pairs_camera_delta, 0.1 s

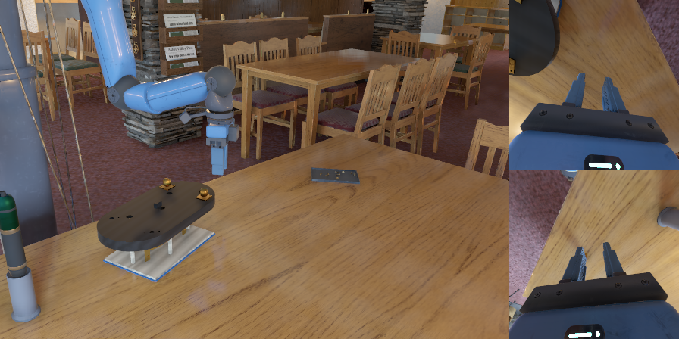R -599 154 776, -4 92 39, 100 2 4, 34. L -91 -7 1199, -3 93 37, 14 -37 92, 34. Base. Camera 573, 3 -92 -38

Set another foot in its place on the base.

R: position x=+1 y=-1 z=+1 rotation rx=-0.1 ry=+0.0 rz=+0.1 | L: position x=+1 y=+0 z=+1 rotation rx=-0.1 ry=-0.1 rz=+0.1 | base forward=+4 left=-27 turn_left=+1.0
